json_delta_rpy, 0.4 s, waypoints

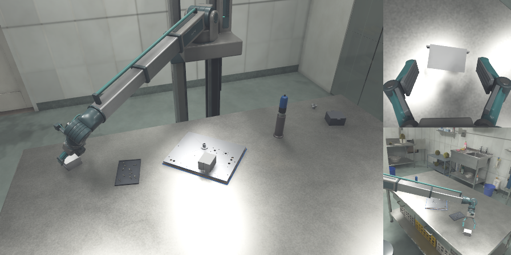R 641 -748 69, -51 -36 -78, -66 75 9, 85. Base. Camera 1682 -464 831, -80 19 -57, 25 97 -4

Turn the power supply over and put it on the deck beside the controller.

{"arm": {"position": {"x": -13.1, "y": -7.9, "z": -49.7}, "rotation": {"roll": -8.3, "pitch": 1.4, "yaw": -8.9}}}
